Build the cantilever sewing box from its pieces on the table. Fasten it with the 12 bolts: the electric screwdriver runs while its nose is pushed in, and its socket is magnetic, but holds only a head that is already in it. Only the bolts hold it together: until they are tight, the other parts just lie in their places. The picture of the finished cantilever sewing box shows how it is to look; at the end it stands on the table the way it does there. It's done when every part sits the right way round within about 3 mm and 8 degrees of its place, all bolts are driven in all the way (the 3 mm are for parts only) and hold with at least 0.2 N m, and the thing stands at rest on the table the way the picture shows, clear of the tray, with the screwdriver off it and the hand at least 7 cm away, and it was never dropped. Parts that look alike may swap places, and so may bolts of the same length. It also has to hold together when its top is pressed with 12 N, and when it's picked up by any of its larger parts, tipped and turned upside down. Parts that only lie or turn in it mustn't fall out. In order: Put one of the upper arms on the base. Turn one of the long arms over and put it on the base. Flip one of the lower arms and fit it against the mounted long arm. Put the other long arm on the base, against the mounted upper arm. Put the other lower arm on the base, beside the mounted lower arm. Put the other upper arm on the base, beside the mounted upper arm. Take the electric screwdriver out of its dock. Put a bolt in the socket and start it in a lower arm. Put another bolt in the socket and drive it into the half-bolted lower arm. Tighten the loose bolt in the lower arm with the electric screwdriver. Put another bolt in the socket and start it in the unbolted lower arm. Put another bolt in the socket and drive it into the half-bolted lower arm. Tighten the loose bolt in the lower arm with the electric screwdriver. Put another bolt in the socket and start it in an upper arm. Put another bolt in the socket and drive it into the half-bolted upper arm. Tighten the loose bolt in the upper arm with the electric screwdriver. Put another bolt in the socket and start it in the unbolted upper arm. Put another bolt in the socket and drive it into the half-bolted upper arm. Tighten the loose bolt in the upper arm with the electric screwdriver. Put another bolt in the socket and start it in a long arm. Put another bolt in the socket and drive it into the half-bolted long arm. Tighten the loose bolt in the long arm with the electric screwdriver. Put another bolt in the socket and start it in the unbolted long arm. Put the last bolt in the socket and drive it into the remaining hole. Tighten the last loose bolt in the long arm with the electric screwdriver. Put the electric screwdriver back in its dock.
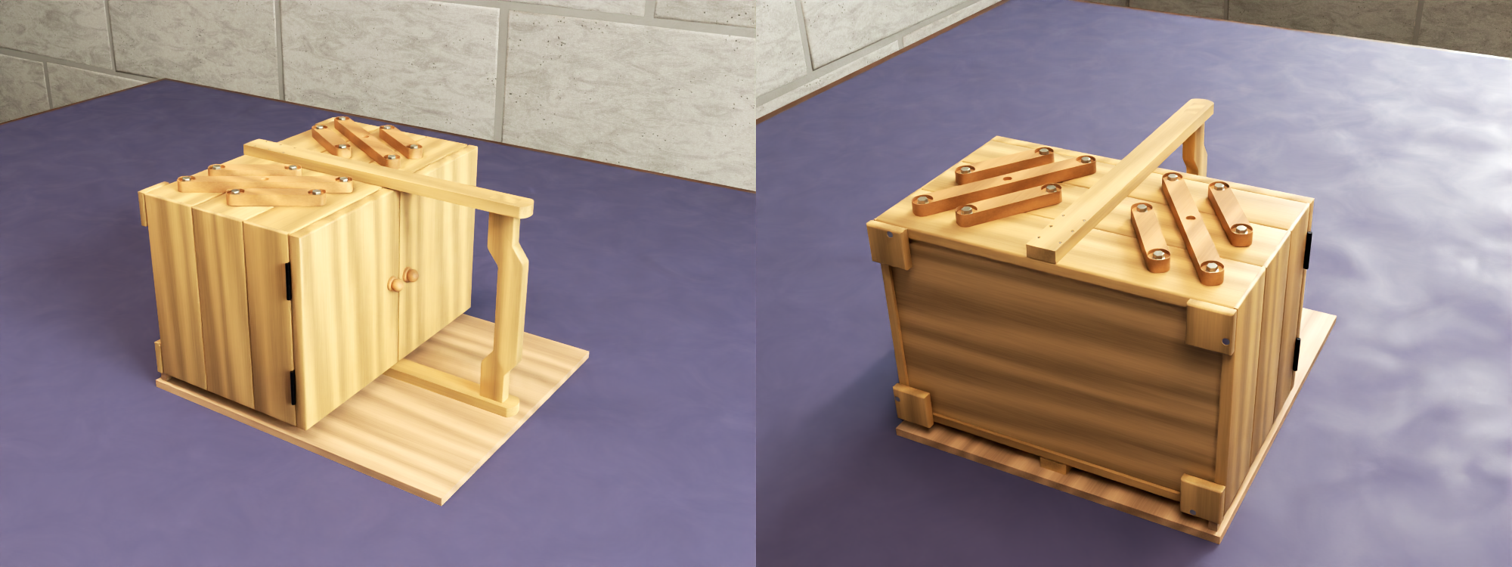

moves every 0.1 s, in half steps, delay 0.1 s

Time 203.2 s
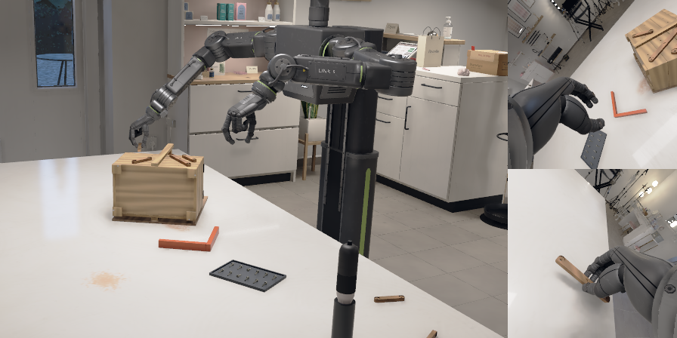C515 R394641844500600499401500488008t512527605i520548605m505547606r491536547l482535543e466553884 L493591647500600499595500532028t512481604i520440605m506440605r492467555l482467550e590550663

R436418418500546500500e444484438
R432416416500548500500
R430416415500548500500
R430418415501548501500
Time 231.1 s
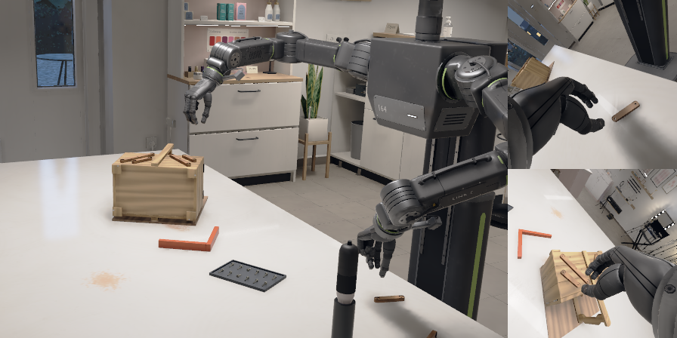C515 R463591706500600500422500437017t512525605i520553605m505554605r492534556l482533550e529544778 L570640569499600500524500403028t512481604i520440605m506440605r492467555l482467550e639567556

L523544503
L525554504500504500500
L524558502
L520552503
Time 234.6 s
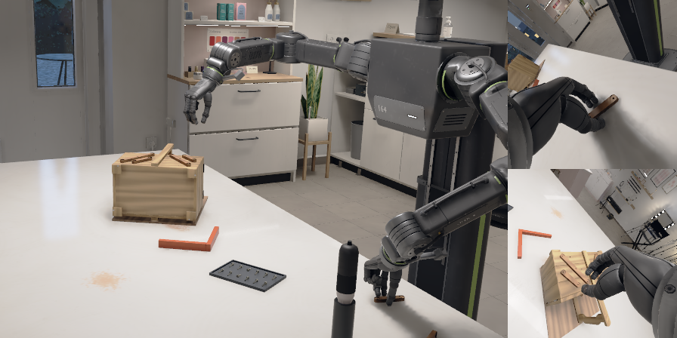C515 R463591706500600500422500437017t512525605i520553605m505554605r492534556l482533550e529544778 L575656570500600500522500402028t513481605i520440606m506440605r492467555l482467550e638573557

Lt500493499i500507499m500504500
Lt500493499i500507499m500504500
Lt500494499i500506499m500504500
Lt500495500i500504500m500505500
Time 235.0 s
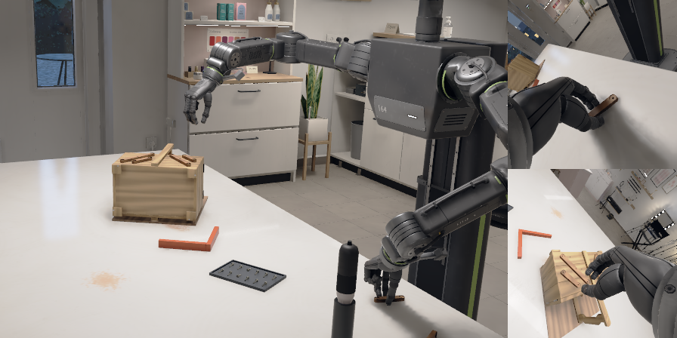C515 R463591706500600500422500437017t512525605i520553605m505554605r492534556l482533550e529544778 L575656570500600500522500402016t513476605i520448605m506446605r492467555l482467550e638573557

Lt500496500i500504500m500505500
Lt500495500i500504500m500505500
Lt500497499i500499500m500505500
Lt500498499i500499500m500505500
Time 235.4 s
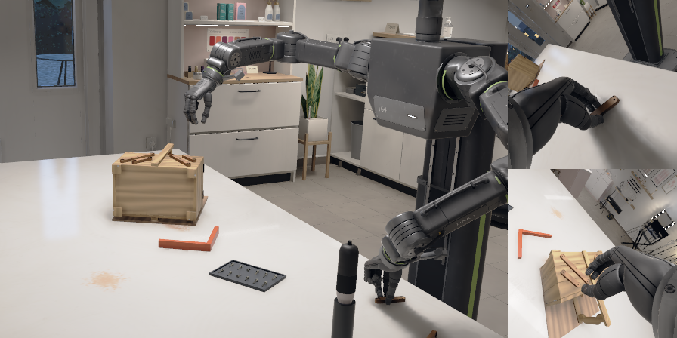C515 R463591706500600500422500437017t512525605i520553605m505554605r492534556l482533550e529544778 L575656570500600500522500402010t513475605i520452605m506451605r492467555l482467550e638573557

Lt500494498i499502499m500501499
Lt501489497i499505499m499502498r500499498l500500498
Lt501485496i499507498m499504497r500500497
L501500501t501485496l501500498
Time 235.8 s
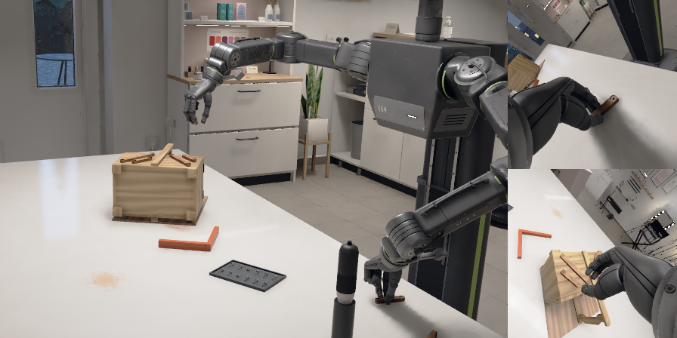C515 R463591706500600500422500437017t512525605i520553605m505554605r492534556l482533550e529544778 L575656570500600500522500402009t513473604i520452605m505452605r492466554l482467549e638573557

Lr500500498l501500498
Lt501487496m500506498r500500498
Lr500500498l500500498
Lr500500498l500500498
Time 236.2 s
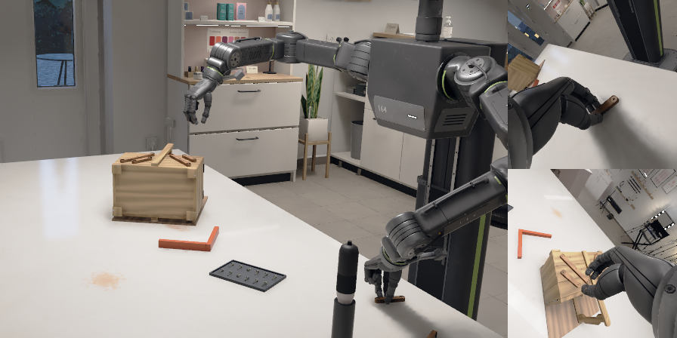C515 R463591706500600500422500437017t512525605i520553605m505554605r492534556l482533550e529544778 L575656570500600500522500402008t513472605i520452605m506452605r492466551l483467546e638573557

Lm499506497r500500498
Lr500500498l500500498
Lr500499498l500499498
hold
Li498507498r500499499
Lr500499499l500499499
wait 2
Lr500499499l500499500
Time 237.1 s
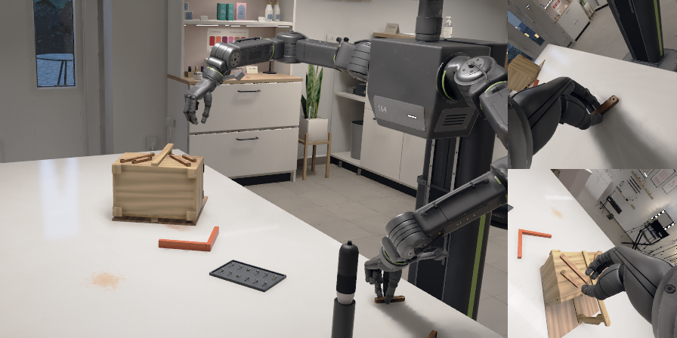C515 R463591706500600500422500437017t512525605i520553605m505554605r492534556l482533550e529544778 L575656570500600500522500402008t513472605i519452606m505452605r492464547l482465543e638573557

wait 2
L501494501
L501486501i499507497
R503498497 L501472501
L498458504499498499500
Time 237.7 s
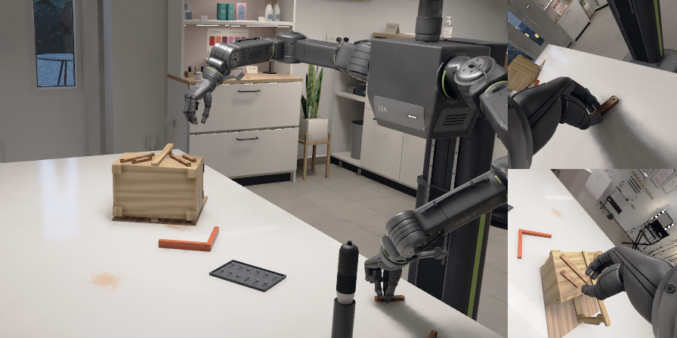C515 R463591706500600500422500437017t512525605i520553605m505554605r492534556l482533550e529544778 L575654570500600500522500402008t513472605i519452605m505452605r492464547l482465543e639572557

L488448508499494493500
R504498499 L475444518497488489500
L457448527496482482500
L440454535496474476500
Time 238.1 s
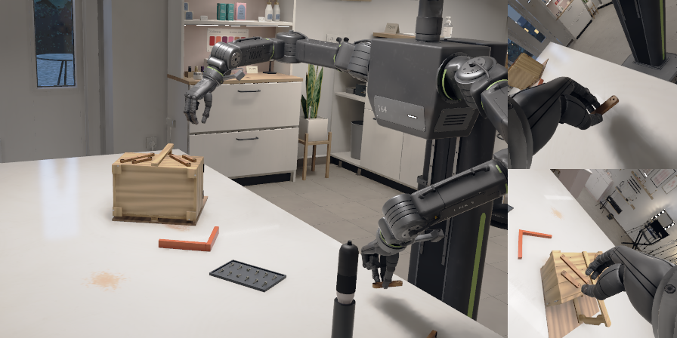C515 R463591705500600500422500437017t512525605i520553605m505554605r492534556l482533550e529544778 L571646572505600499527497404008t513472605i519452605m505452605r492464547l482465543e638569556

L428458543495470472500t501488496
L421460547494466470500
L418462550489462471500
L417462551488462473500e413494508
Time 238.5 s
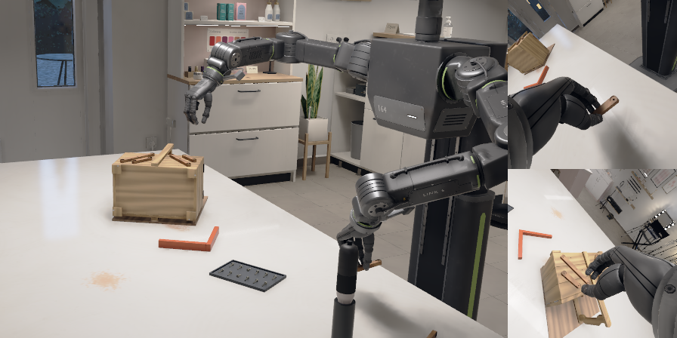C515 R463591705500600500422500437017t512525605i520553605m505554605r492534556l482533550e529544778 L559640579522598497543488411008t512473605i519452605m505452605r492464547l482465543e627570556

L417462551485460476500
L417462551484460477500
L417462551481458480500
R503498500 L418464553481458482500
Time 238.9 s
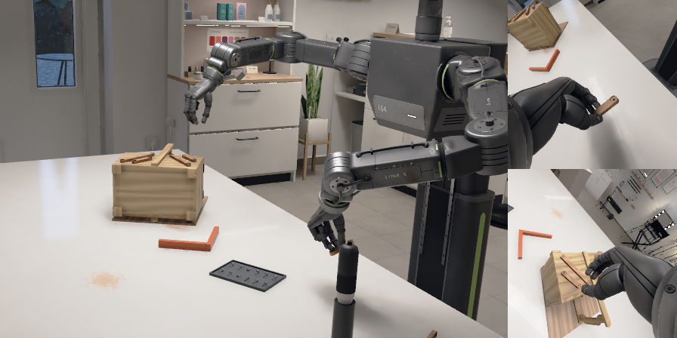C515 R463591705500600500422500437017t512525605i520553605m505554605r492534556l482533550e529544778 L546634588537593496559473424008t512473605i519452605m505452605r492464547l482465543e612569558

L418464553481456485500
L419464554479456490500t500487496
L419464552479456492500
L419466552479456495500e417468535
